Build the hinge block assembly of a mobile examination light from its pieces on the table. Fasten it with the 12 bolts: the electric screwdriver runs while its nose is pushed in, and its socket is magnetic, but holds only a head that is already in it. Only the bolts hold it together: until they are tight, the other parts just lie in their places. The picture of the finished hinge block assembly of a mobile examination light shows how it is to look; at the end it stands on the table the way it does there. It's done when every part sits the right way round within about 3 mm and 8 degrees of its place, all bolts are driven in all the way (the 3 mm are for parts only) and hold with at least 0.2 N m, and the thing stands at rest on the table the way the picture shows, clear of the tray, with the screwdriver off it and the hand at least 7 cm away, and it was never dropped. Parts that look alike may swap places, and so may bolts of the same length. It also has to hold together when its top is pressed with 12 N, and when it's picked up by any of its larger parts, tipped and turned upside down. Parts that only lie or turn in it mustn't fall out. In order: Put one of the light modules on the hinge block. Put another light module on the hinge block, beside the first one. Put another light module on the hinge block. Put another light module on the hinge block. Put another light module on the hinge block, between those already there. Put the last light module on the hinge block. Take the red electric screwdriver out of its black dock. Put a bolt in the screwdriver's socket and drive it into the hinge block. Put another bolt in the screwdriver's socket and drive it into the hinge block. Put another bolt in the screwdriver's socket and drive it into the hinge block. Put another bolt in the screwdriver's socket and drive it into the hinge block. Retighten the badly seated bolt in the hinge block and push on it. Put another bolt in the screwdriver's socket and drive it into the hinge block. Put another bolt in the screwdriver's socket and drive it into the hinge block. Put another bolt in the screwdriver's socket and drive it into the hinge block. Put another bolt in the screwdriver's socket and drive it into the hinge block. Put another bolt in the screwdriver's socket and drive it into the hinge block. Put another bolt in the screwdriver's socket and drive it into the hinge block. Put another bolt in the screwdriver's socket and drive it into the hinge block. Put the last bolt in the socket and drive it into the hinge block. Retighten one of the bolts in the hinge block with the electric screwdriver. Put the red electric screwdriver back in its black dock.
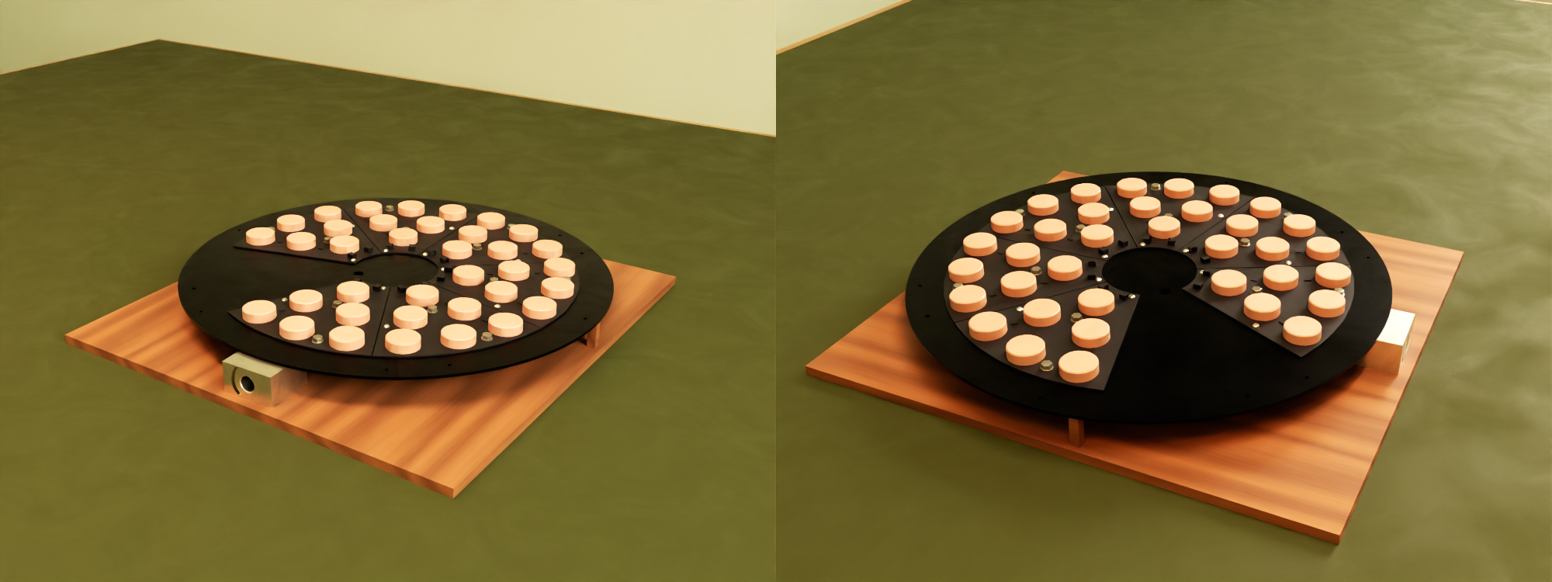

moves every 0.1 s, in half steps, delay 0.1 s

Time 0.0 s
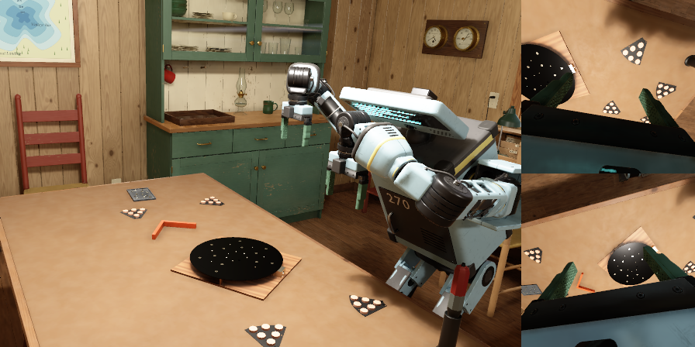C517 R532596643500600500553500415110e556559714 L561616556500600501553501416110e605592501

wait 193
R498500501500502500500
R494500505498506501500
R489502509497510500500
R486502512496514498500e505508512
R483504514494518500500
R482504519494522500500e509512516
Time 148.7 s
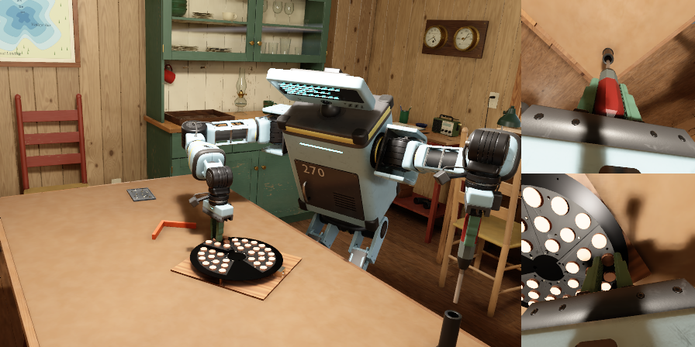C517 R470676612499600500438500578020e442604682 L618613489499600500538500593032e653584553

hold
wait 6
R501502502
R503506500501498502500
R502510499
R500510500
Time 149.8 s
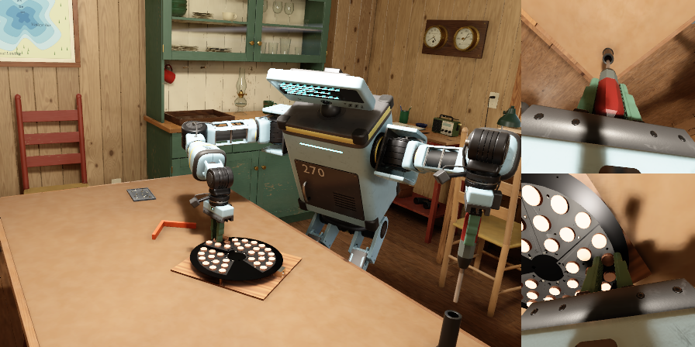C517 R471677612498600500437499578020e443604681 L618613489499600500538500593032e653584553

R500508500
R500506500
R500506500
R498506501
hold
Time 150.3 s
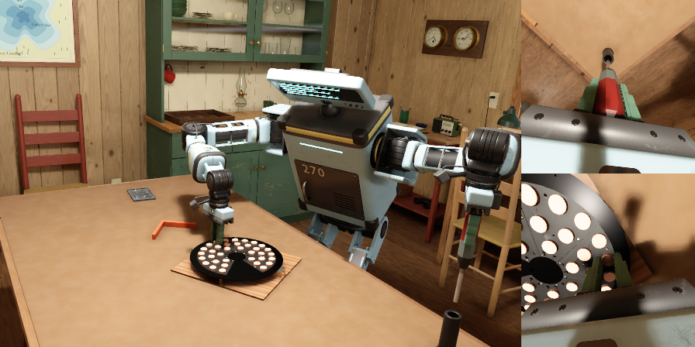C517 R471679612499600500437499578020e443605681 L618612489499600500538500593032e653584553

R501504502503500500514
R501502502503500500508
hold
hold
hold
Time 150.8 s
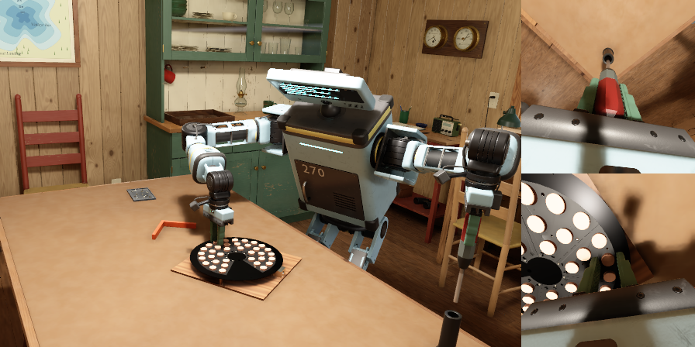C517 R471679612499600501437498578028e443605680 L618613489499600500538500593032e653584553

hold
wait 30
R500498500 L491498505
R500496500 L481498509500496500500
R497488503 L462496517500492500500
R493478504500500500503 L440494526500488500500
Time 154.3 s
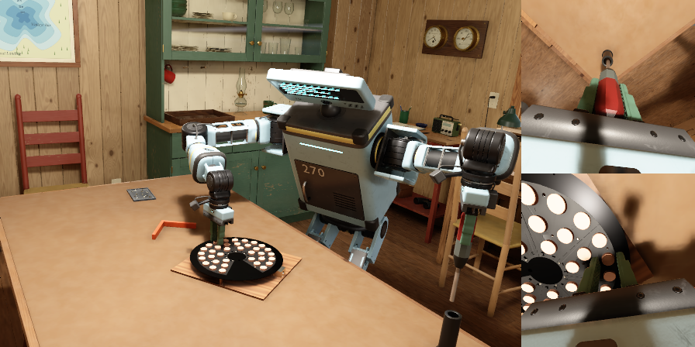C517 R471678612498600501437498578028e443605681 L614613491499600501535500594032e652584552

R479468510 L424494535500484500500
R463464522500498500492 L411496541500480500500e476490494
R443466532500496500500 L410496549500478500500
R427472538499496498490 L415494555500478500500
R418474543499494498500 L425494566500478500500
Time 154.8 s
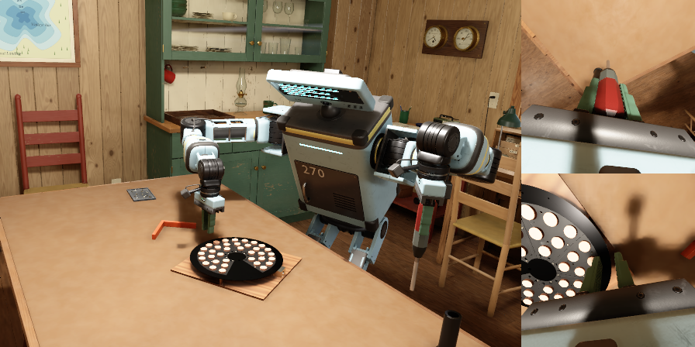C517 R458669618499600500435499576018e440601692 L591612503500600500517500599032e646582551

R415478545500494500496e490484562 L434498576500478500500
R413480547500496500500 L445498583500478500500e498494501
R415480548500496500497 L451494590501478502500
R412478548500494500500 L451490593501478502500
R412482548502494499500 L454498593503476500500
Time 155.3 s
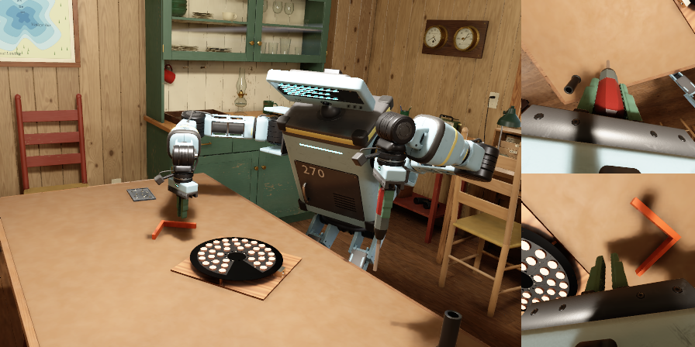C517 R434663631499600500431500573011e438597708 L576611527500600500496500600032e644581550

R418480540500496500500 L453496592500476500500
R431482536500496500497 L453496592500478500500e476480497
R448488529 L451494593501478502500
R466494519500498500500 L451494593501476502500
R482498510 L457498585500478500500
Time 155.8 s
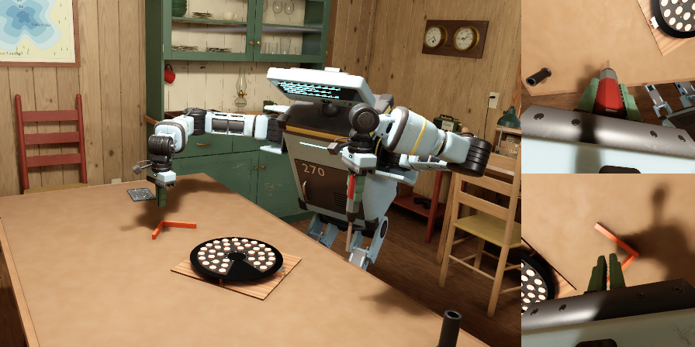C517 R418659640500600500429500570006e439596714 L563611552500600500473500596032e637577549

R494496502 L462496573500482500500e462476502
L471496555500486500500
R501500502 L482496537500490500500
L490496519
hold
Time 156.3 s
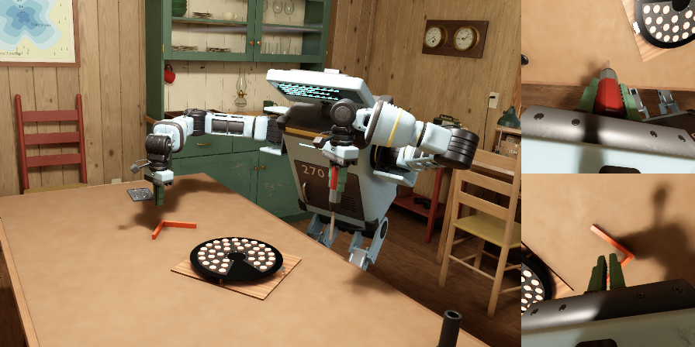C517 R417659641500600500429500570006e439597714 L556611566500600500463501593032e629573549

hold
hold
hold
B500499498
B498493493
B496485485
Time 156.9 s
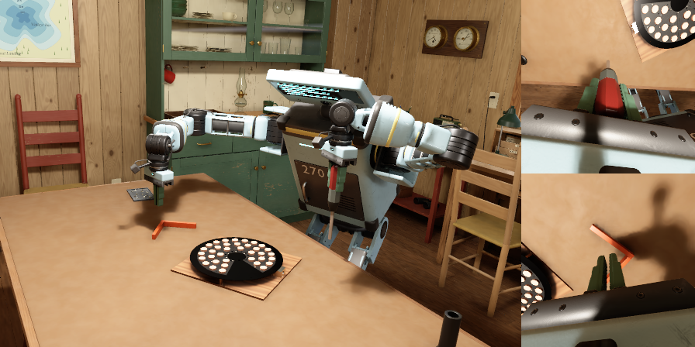C517 R416659643500600500429500571006e438597717 L555611566500600500463500593032e627573550

B494478478
B492473472
B491470469
B491470468
B492472471
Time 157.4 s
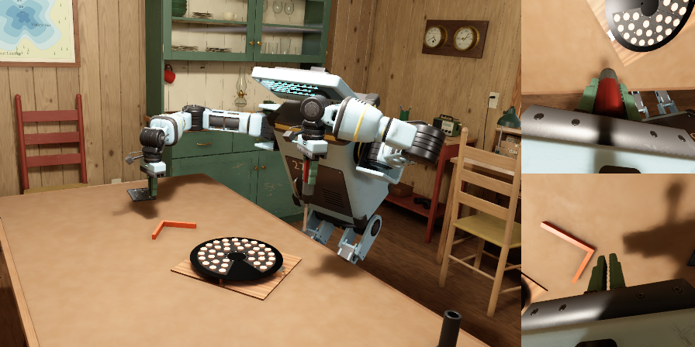C517 R404659673500600500437500578006e434597744 L534611583500600500474500596032e605573558

B494477475
B495483482
B497490489
B499496495
B500494494
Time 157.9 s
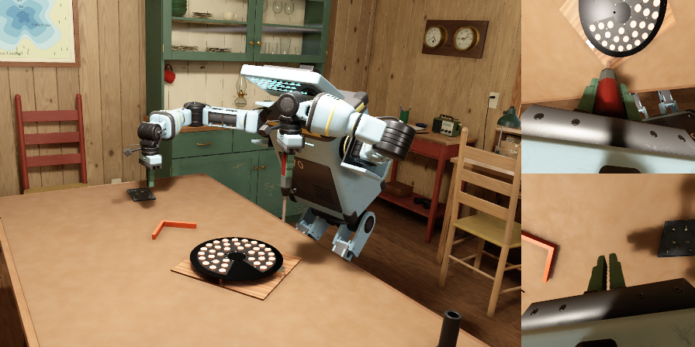C517 R399659692500600500442500582006e433597760 L523611593500600499479501598032e592573564

B499487487
B498478478
B497472472
B497469469
B497469469
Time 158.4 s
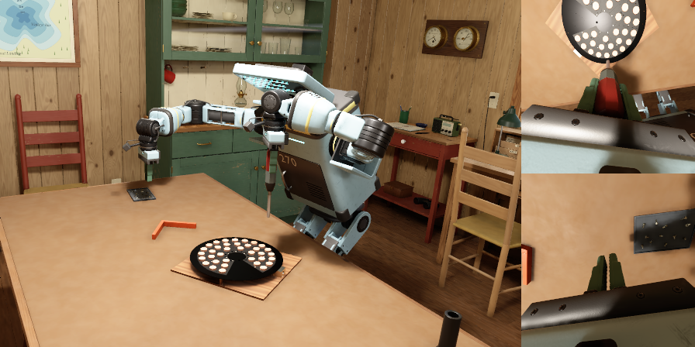C517 R392659716500600500449500586006e432597781 L507611607500600500488500599032e573573573

B497472471
B497476475
B498481481
B499489489
hold
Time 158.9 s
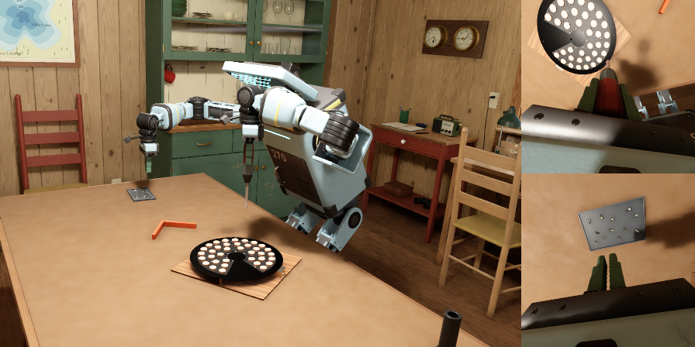C517 R386659741500600500457500590006e432597802 L492611623500600499496501600032e556573583

hold
hold
hold
hold
hold
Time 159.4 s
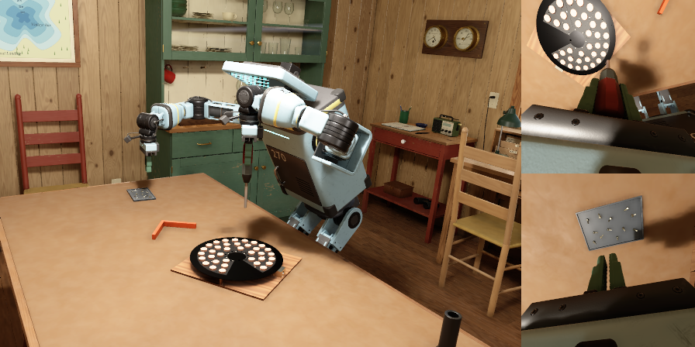C517 R387659740500600500457500590006e432597802 L493611622500600500496500600032e556573582

hold
hold
hold
hold
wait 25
R498504504500496500500
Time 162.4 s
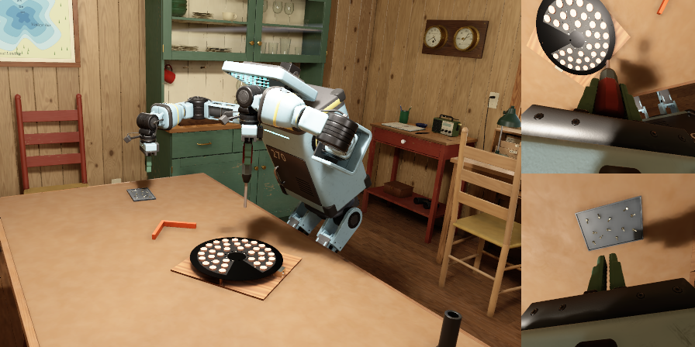C517 R387659740500600500457500590006e432597802 L493611622500600500496500600032e556573582

R495514510500490500500
R492528518500482500500
R485544529500470500500
R481556533500464500500
R481566536500462500500
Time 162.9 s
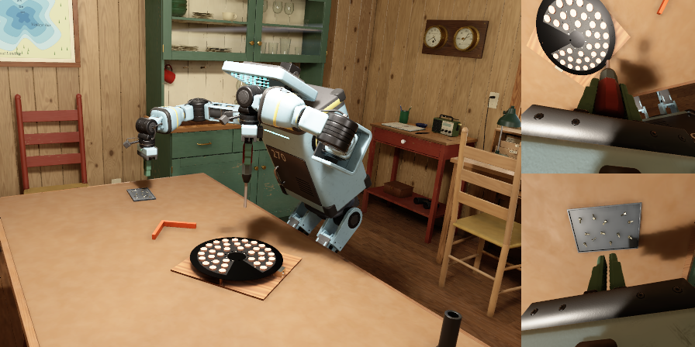C517 R384668745500600500438500579006e433600803 L493611622500600500496500600032e556573582

R484564530498468501500
R488556523498476501500
R493540514500486500500
R498524504
R500512500
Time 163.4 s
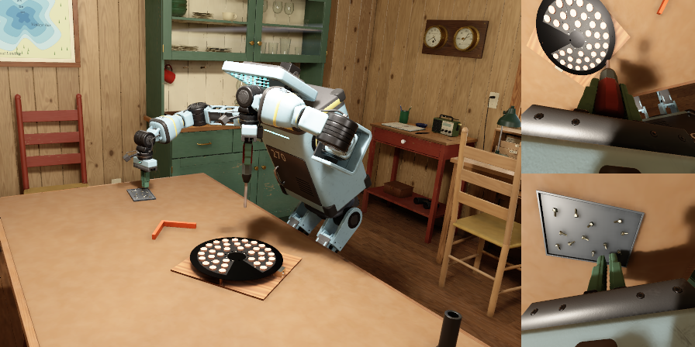C517 R381682751500600500424500565006e433605803 L493611622500600500496500600032e556573582

hold
hold
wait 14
R499502498
R496506495500502500500
R496508493
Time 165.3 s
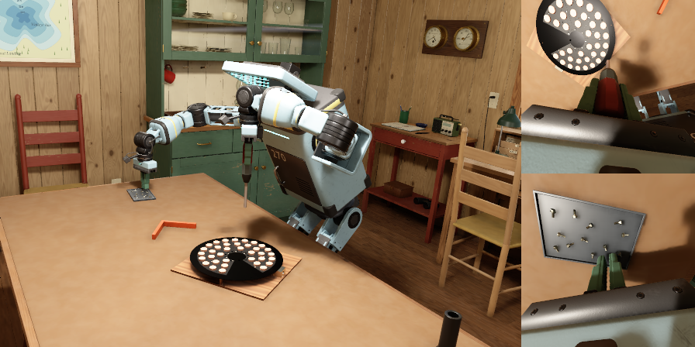C517 R381683750500600500425500566006e433605803 L493611622500600500496500600032e556573582

R498508494
R497508497
R499508498498502501500
R500508500
R501508502
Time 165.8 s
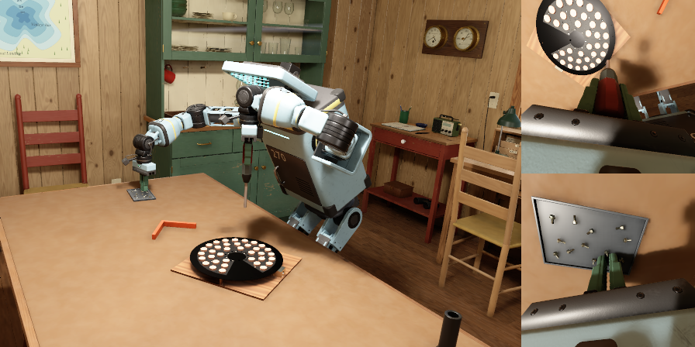C517 R380685749500600499426500567006e432606802 L493611622500600500496500600032e556573582

R500508500
R500506500
R500506500
R500500500
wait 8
R500502500500500500503
